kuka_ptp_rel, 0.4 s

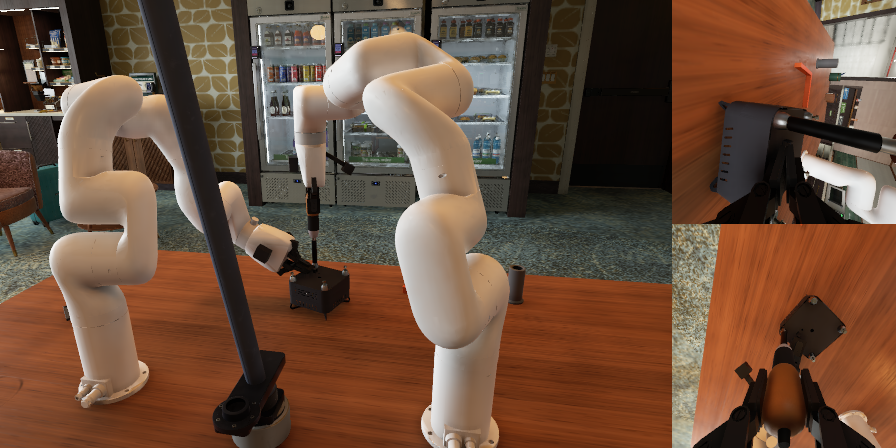R joints 66 18 -31 92 9 73 -77, 487 28 262, 1 1 -100, -93 -35 -1, 34. L joints -11 18 26 135 82 54 -57, 449 52 99, -3 -89 -46, -2 -46 89, 4. Camera -569 -264 582, 92 20 -33, 21 -98 -2

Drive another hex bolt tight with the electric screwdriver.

R: GRIP(0.0)
L: GRIP(5.6)
